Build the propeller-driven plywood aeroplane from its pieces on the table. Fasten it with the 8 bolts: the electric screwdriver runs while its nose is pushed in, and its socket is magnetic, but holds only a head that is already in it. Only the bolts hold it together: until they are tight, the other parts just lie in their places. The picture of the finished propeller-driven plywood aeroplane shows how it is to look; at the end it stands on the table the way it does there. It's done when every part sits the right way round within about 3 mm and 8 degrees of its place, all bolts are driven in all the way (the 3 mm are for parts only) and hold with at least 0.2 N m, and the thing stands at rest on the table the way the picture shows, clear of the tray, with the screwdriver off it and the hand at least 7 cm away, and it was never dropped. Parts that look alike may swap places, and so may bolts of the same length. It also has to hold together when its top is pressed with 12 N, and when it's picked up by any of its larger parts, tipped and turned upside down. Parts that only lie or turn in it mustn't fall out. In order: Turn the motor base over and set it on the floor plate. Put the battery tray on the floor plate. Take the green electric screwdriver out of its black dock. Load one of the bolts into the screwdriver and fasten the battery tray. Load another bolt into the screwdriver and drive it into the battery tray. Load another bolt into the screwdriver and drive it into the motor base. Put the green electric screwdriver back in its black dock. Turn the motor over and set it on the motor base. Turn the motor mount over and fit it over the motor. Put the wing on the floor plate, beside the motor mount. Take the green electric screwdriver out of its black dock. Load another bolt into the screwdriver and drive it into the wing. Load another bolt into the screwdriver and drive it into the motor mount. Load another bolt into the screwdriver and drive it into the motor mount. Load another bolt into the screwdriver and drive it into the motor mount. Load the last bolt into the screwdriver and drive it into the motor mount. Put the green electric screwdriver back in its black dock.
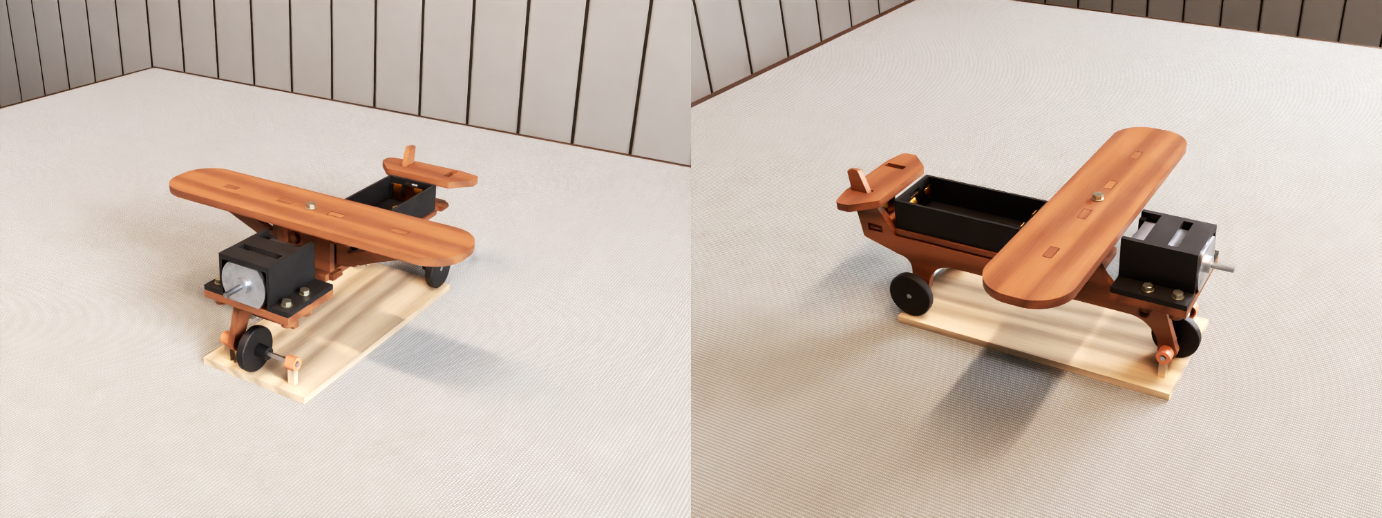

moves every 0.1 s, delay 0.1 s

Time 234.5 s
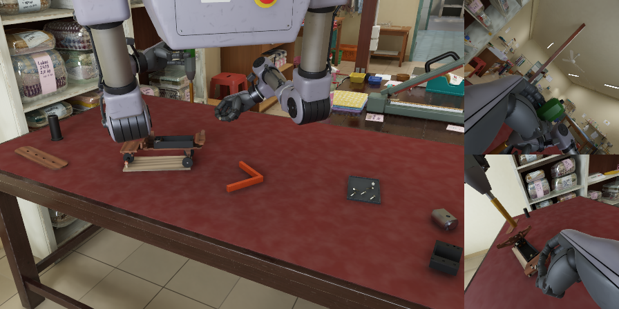C525 R486616563443562446439512578000t515540608i521551609m505544568r488541560l473539554e549579490 L466558557600504493492521403027t515475624i522433625m505433625r487434621l469439609e441578460

R456492507482511509500 Li499520493r498503500
R465491505486509507500 Li499520493r498503500
R475489503490507505500 Li499520493r498503499
R486486500494504503500 Li499520493r498504499
R494484499 Li499520493r498504499
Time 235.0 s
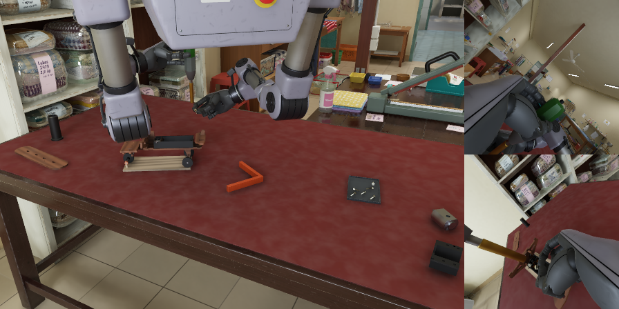C525 R467610565427539444450526583000t515540608i521551609m505544568r488541560l473539554e535578493 L466558557600504493492521403027t515475624i522433625m505433625r487433622l469439609e441578461

R499489498 Li499520493r498503499
Li499520493r498503499
R500499500 Li499520493r498503499
R500500500 Li499520493r498503499
Li499520493r498503500
Li499520493r498503500
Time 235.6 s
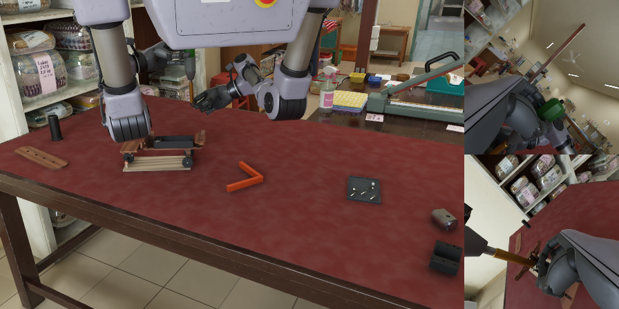C525 R467606564427538444450526583000t515540608i521551609m505544568r488541560l473539554e534578492 L466558557600504493492521403027t515475624i522433625m505433625r487433621l469439609e441578461

Li499520493r498503499
Li499520493r498504499
Li499520493r498504499
Li499520493r498503499
Li499520493r498503499
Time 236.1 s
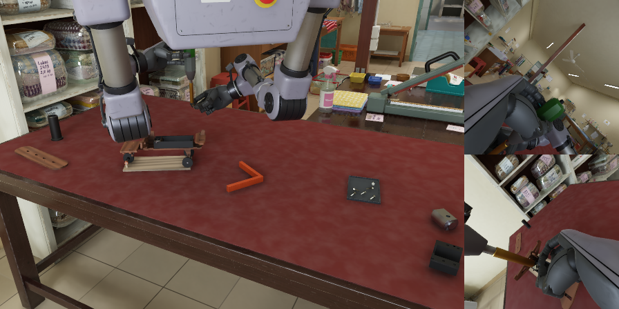C525 R467606564427538444450526583000t515540608i521551609m505544568r488541560l473539554e534578492 L466558557600504493492521403027t515475624i522433625m505433625r487434622l469439609e441578461

Li499520493r498503499
Li499520493r498503499
Li499520493r498503499
Rt502503500 Li499520493r498503500
Li499520493r498502500
Ri500495497 Li499520493r498503499
Li499520493r498504499
Li499520493r498503499
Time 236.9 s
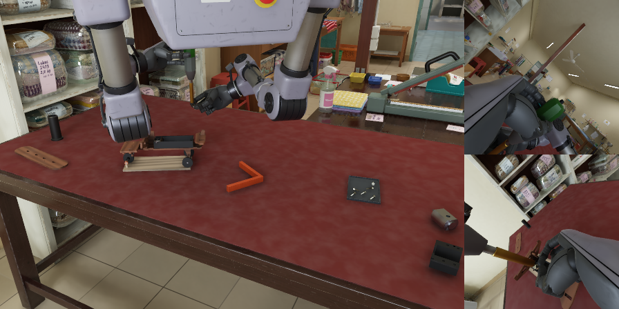C525 R467606564427538444450526583000t515540608i521551610m505544568r488541560l473539554e534578492 L466558557600504493492521403027t515475624i522433625m505433625r487433621l469439609e441578461

Li499520493r498503499
Li499520493r498503499
Li499520493r498503500
Li499520493r498503500
Li499520493r498503499
R500499501 Li499520493r498504499
R500500501 Li499520493r498504499
Li499520493r498503499
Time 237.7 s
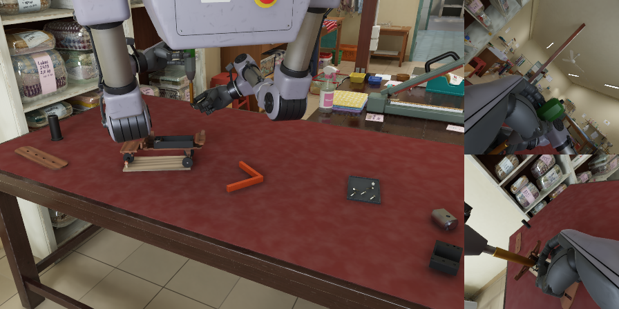C525 R467606564427538444450526583000t515540608i521551610m505544568r488541560l473539554e534578492 L466558557600504493492521403027t515475624i522433625m505433625r487434622l469439609e441578461

R500500500 Li499520493r498503499
R500499500 Li499520493r498503499
Li499520493r498503500
Li499520493r498503500
Li499520493r498503499
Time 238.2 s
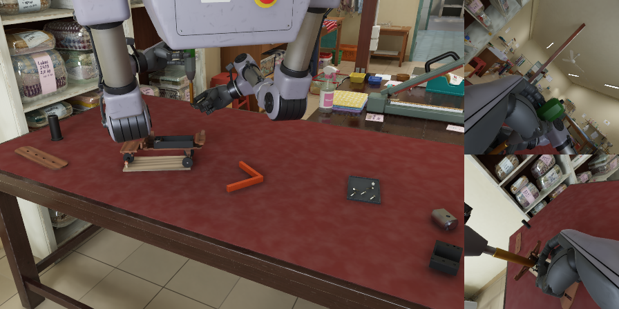C525 R467606564427538444450526583000t515540608i521551610m505544568r488541560l473539554e534578492 L466558557600504493492521403027t515475624i522433625m505433625r487433622l469439609e441578461

Li499520493r498504499
Li499520493r498504499
Li499520493r498503499
Li499520493r498503499
Li499520493r498503499
Li499520493r498503499
Li499520493r498503499
Li499520493r498503500
Li499520493r498503500
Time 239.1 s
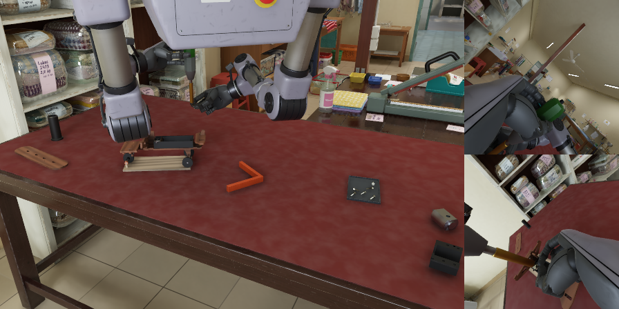C525 R467606564427538444450526583000t515540608i521551610m505544568r488541560l473539554e534578492 L466558557600504493492521403027t515475624i522433625m505433625r487433622l469439609e441578461

Li499520493r498503499
Li499520493r498504499
Li499520493r498504499
Li499520493r498503499
Li499520493r498503499
Li499520493r498503499
Li499520493r498503499
